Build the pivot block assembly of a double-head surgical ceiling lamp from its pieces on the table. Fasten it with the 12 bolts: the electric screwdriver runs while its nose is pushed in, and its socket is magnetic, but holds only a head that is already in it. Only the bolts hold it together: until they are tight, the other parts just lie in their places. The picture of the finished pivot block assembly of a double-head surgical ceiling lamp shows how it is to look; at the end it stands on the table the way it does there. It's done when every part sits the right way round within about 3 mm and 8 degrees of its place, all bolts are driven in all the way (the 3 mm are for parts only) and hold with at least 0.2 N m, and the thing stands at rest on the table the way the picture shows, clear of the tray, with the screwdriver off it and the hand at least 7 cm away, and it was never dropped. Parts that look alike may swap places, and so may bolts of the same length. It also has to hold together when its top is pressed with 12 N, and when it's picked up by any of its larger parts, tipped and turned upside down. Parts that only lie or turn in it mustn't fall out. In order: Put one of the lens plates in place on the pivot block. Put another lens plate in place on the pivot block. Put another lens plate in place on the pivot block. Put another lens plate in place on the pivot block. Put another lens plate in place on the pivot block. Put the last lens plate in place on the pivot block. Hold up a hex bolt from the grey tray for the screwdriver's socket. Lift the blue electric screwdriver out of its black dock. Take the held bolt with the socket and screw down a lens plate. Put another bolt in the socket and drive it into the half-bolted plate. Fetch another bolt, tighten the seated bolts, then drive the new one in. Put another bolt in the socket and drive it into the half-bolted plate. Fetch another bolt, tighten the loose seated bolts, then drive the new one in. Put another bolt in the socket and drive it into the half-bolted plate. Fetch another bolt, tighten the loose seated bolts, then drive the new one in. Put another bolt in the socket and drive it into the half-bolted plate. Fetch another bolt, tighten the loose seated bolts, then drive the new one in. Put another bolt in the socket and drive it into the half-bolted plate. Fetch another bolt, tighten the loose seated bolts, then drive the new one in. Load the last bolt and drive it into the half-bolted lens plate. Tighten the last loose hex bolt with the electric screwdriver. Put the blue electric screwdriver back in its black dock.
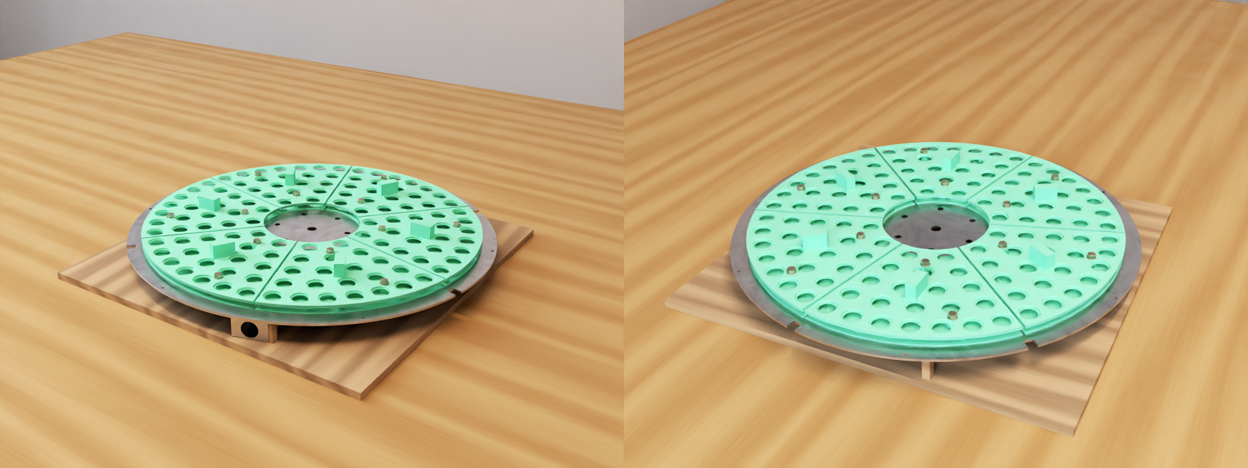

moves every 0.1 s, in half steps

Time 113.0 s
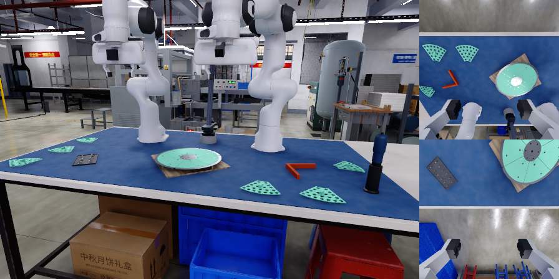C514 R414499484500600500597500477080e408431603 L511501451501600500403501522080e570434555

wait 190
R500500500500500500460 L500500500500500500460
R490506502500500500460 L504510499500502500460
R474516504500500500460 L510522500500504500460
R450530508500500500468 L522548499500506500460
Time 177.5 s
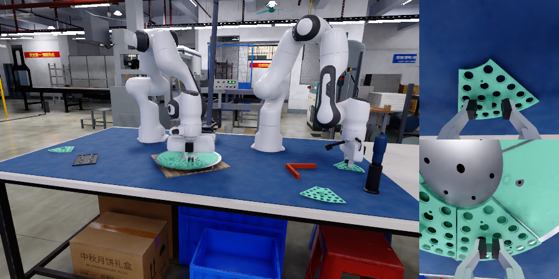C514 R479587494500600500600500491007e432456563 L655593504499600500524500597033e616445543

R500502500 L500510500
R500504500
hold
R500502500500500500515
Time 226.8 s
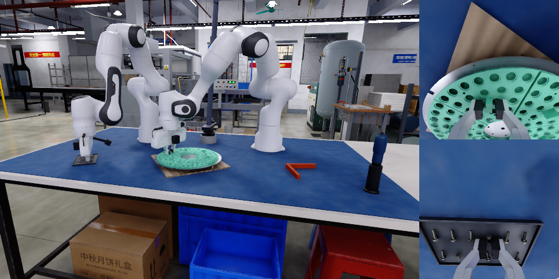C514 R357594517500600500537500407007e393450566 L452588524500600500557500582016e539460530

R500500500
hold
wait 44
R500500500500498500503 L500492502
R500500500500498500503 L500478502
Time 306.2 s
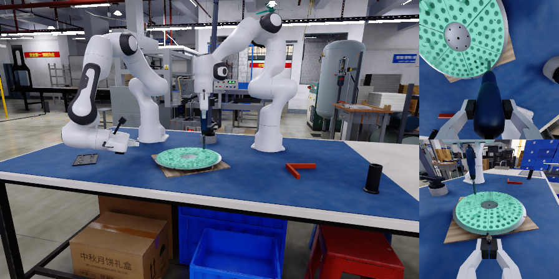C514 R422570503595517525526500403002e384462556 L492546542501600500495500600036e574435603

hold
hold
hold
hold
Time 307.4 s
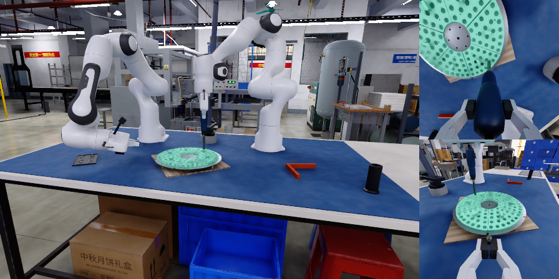C514 R422570503595517525526500403002e384462556 L492547542501600500495500600036e574435603

hold
hold
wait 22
L502502500
L502496500
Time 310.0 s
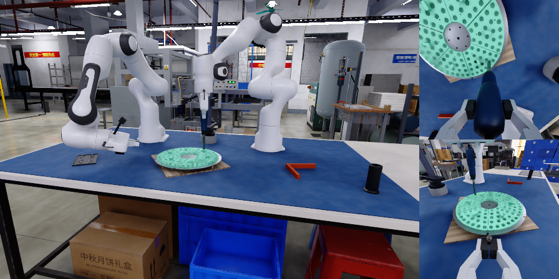C514 R422570503595517525526500403002e384462556 L492546542501600500495500600036e574435603

L500486500
L500474500
L494460499
L479456489e496504509
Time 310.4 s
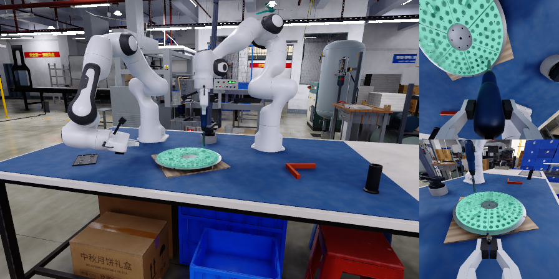C514 R422570503595517525526500403002e384462556 L491541542501600500495500600036e576436606

L459458475
L438458464
L424458457
L419458454
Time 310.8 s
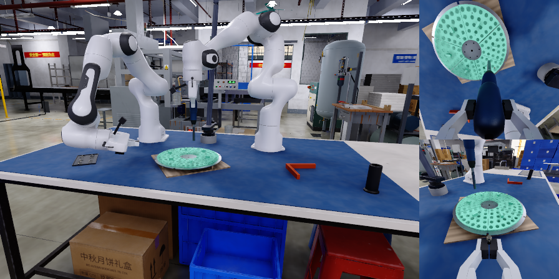C514 R422570503595517525526500403002e384462556 L477532534502600500495500600036e569434598

L419460454
L419464456
L419466456
L417468454500502502500
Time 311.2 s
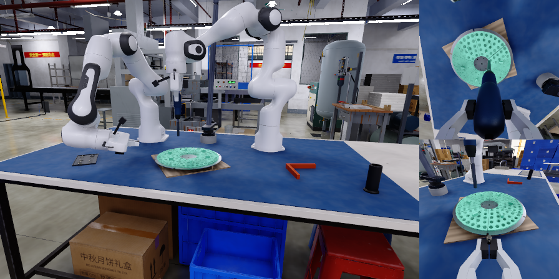C514 R422570503595517525526500403002e384462556 L459524525502600499495501600036e563433574

L414472453
L412478449
L412486449
L414490451
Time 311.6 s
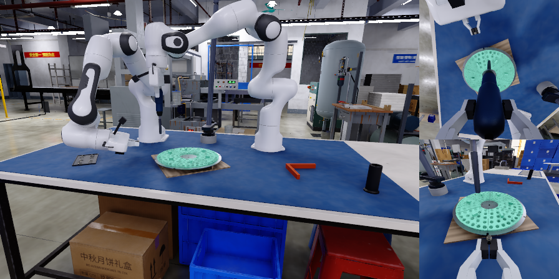C514 R422570503595517525526500403002e385462556 L440520514501600500495500600036e556442543

R500500500 L419492454
L429494462
L441498471
L454504478
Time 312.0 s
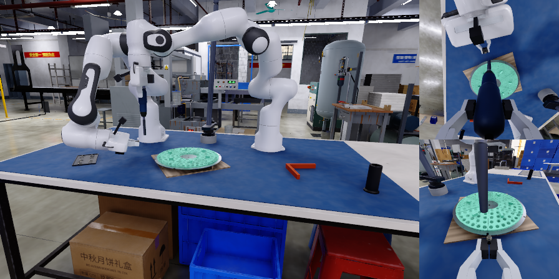C514 R422570503595517525526500403002e385462556 L426520506502600500495500600036e543454533

L465508484
L475508490
L484504494
L491500498
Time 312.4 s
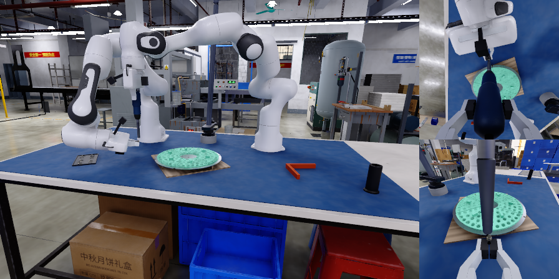C514 R422570503595517525526500403002e384462556 L421522503501600500496500600036e538460532

L498498499
hold
hold
hold
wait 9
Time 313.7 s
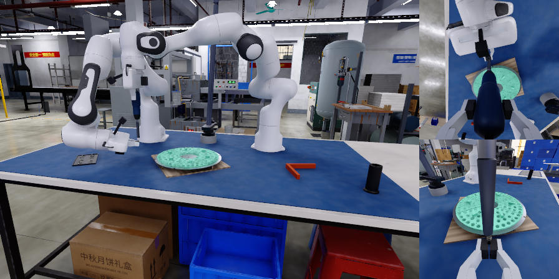C514 R422570503595517525526500403002e384462556 L421522503501600500496500600036e538460532

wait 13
L500500500
L500506498
L500508498
L500508498
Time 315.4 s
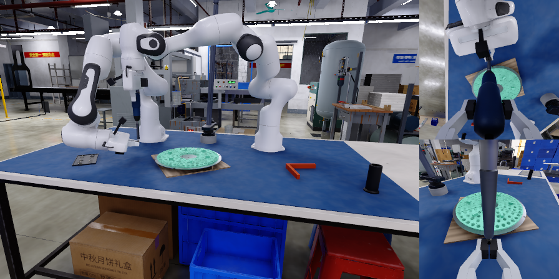C514 R422570503595517525526500403002e384462556 L421524503501600500496500600036e537460531

L500504500
L502504500
L500504500
L500504500
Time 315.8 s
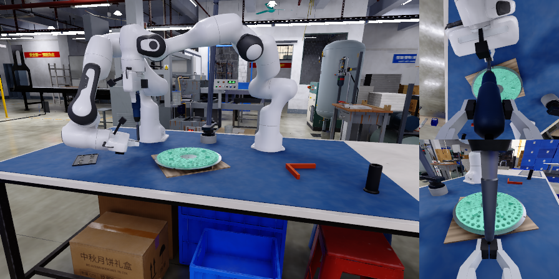C514 R422570503595517525526500403002e384462556 L421525503501600500496500600036e537461531

L500504500
L500506500
hold
L500508500
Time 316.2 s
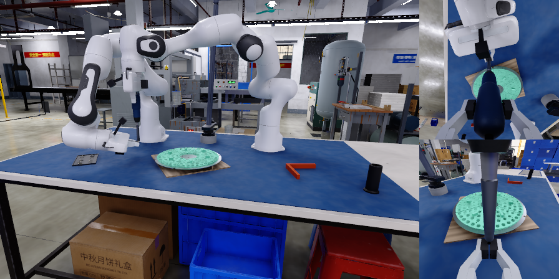C514 R422570503595517525526500403002e384462556 L421525503501600500496500600036e537461531

L500508500
L500508500
L502508500
hold
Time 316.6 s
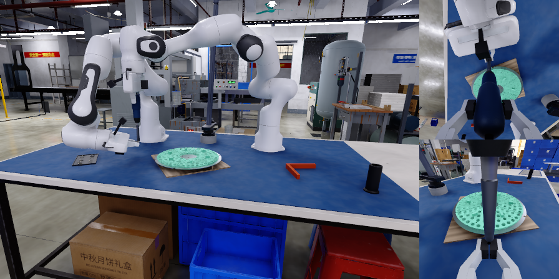C514 R422570503595517525525500403001e385462556 L421526503501600500496500600036e537461531

hold
R500496500
L500506500500498500500
L500504500500492500500
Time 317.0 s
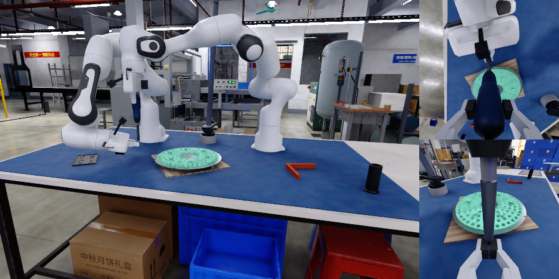C514 R422570503595517525526500403001e385462556 L421526503501600500494500600036e537461531

L500502500498486500500
L500502500498480500500
L500502500500482500500
L500502500500492500500
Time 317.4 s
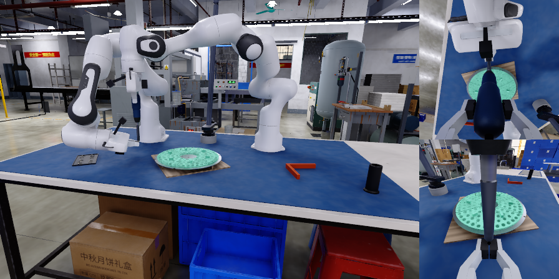C514 R422570503595517525526500403002e384462556 L421525503501600500482500598036e537460532

R500498500500500500514
R500498500500500500512
hold
hold
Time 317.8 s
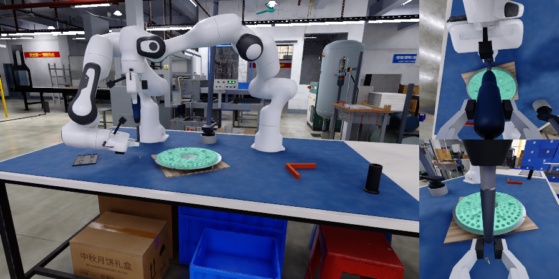C514 R422570503595517525526500403014e385462556 L421526503501600500482500598036e537461532

hold
hold
hold
L500496500
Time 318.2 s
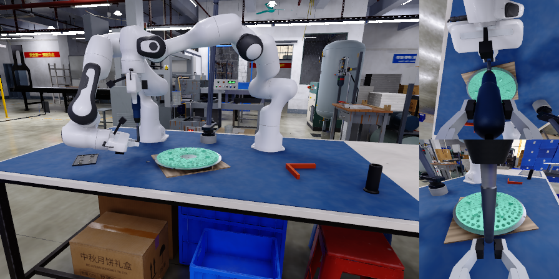C514 R422570503595517525526500403014e385462556 L421526503501600500482500598036e537460532

L500492500500502500500
L500486500500506500500
L500480500500508500500
L500478500500508500500
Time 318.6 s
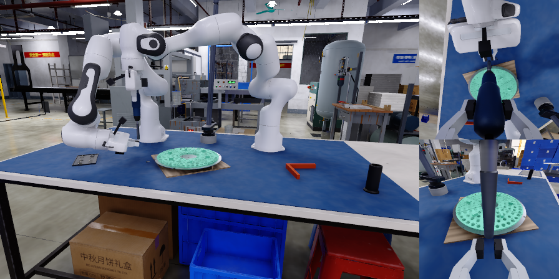C514 R422570503595517525526500403014e385462556 L421523503501600500487500599036e537460532

L500480500500508500500
L500484500500510500500
L500486500500510500500
L500488500500508500500
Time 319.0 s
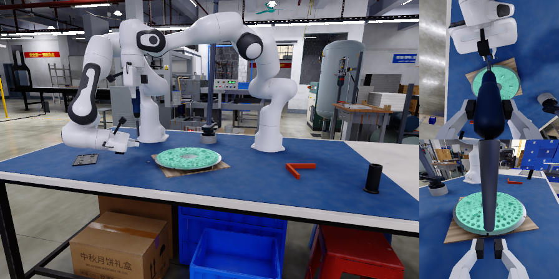C514 R422570503595517525526500403014e385462556 L421520503501600500494500600036e537460532

L500492500500506500500
hold
hold
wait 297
L504498501
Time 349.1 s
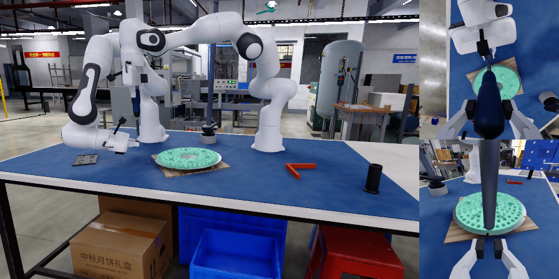C514 R422570503595517525526500403014e385462556 L421519503501600500496500600036e537460532

L519498502
L542496502e541470498
L568496502
R498502499500500500496 L591496503
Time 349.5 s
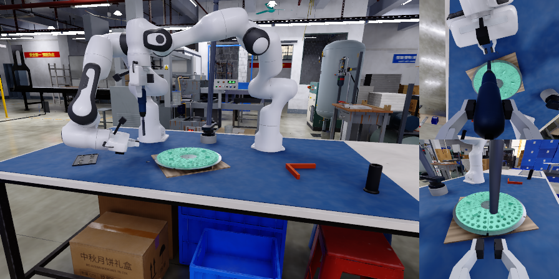C514 R422570503595517525526500403014e385462556 L427519503501600499496501600036e546453533

R487502497499500504500 L602496506
R474504494498500509500 L607498507
R458506490496498515500 L607498507
R459510491493494522500 L606498505
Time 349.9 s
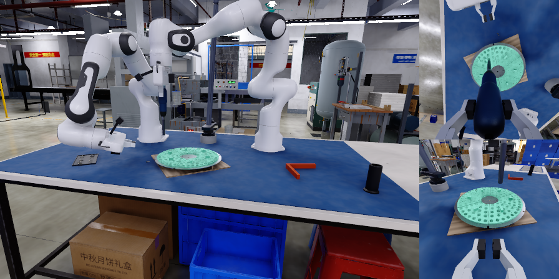C514 R418570502594522525526500403009e384462556 L449519504500600499496501600036e562439545

R477508499490488525500 L607498507
R502510508490482527500 L607502507500500498500
R513510513490478527500 L607502507
R516510517488476528500 L606498505
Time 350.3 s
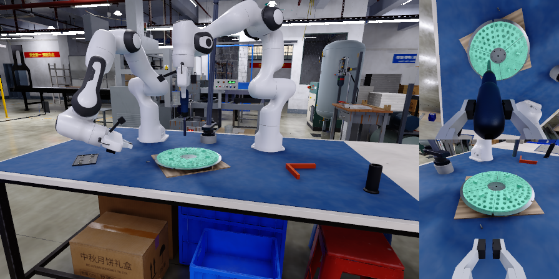C514 R414573503584542534537500407009e389457558 L475520505501600500497500600036e563433579

R514510517486478528500 L600494505
R516508515484478529500 L590496505
R514508515484478527500 L575498504
R514508515484478527500 L559498504
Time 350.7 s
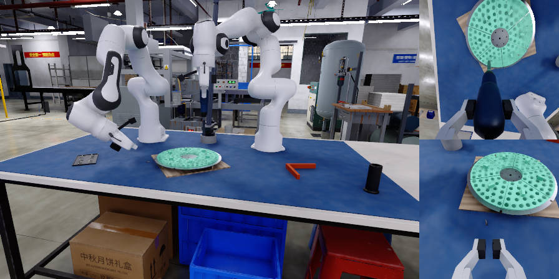C514 R417575506567562541552499415009e396452562 L494519506500600499496501600036e566435597

R514510515481478525500 L538498503
R516508515481478525500 L521498501e500506516
R514508515481478523500 L508498500
R515508513479478524500
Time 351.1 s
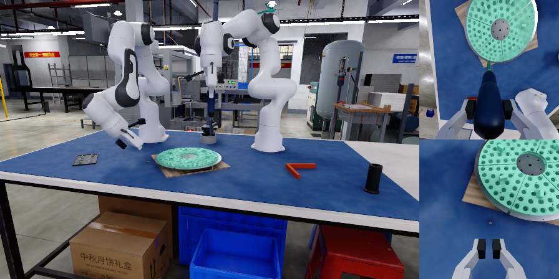C514 R420576509548578541565499424009e403447567 L500519506501600500496500600036e566436602

R515510513479478522500 L500498500
R516508515479478522500
R512508516478478520500
R513508513476478520500
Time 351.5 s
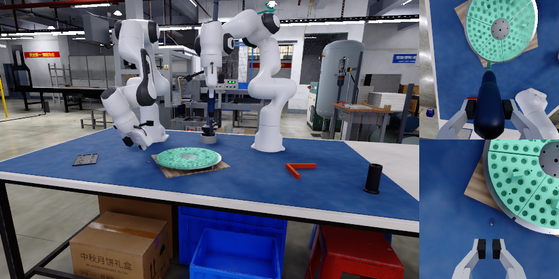C514 R424578512529590534577499436009e408443573 L500519506501600500496500600036e566436601

R513510513476478518500
R515510513473478517500
R511514512473478517500
R511520510475478514500
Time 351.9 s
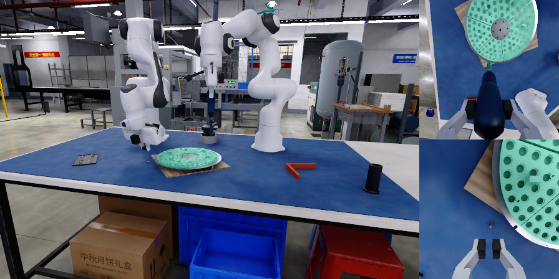C514 R426581514512597519587499450009e412440577 L500519506501600500496500600036e566436601

R508526506476480512500
R507530504478484510500
R505528505480486509500
R503524503485488506500
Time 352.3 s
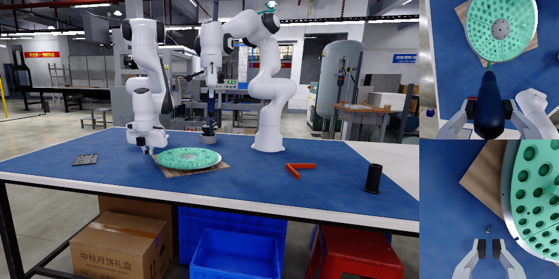C514 R428586515502600504593500462009e415442575 L500519506501600500496500600036e566436602

R502516501490492502500
R500510500494492501500
R500504500496478501500
R498502500498460500500
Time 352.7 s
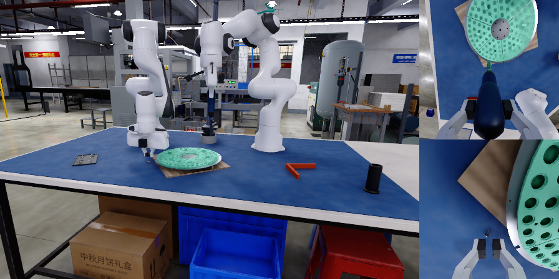C514 R428589516501600499596499473009e416443574 L500519506501600500496500600036e566436602

R500500500500436500500
R500500500500418500500
R500500500500412500500
R500500500500412500500
